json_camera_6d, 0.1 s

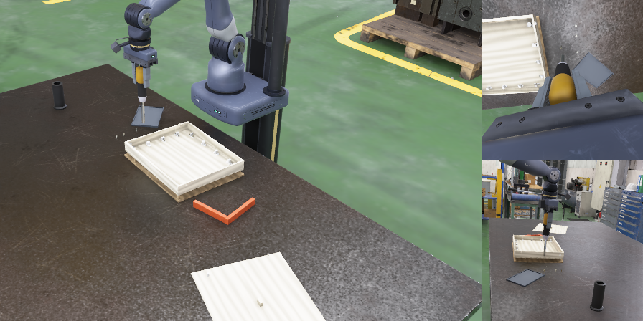R -329 -261 1957, -5 84 54, -78 -37 50, 36. Base. Camera 1062, 5 -84 -54
{"arm": {"position": [-0.329, -0.261, 1.957], "rotation": [-0.620, 0.394, -0.678, -0.783, -0.366, 0.503], "gripper": 0.036}, "base": [0.000, 0.000, 0.000]}

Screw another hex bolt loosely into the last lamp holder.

{"arm": {"position": [-0.356, -0.265, 1.987], "rotation": [-0.635, 0.386, -0.669, -0.771, -0.379, 0.513], "gripper": 0.000}, "base": [0.000, 0.000, 0.000]}
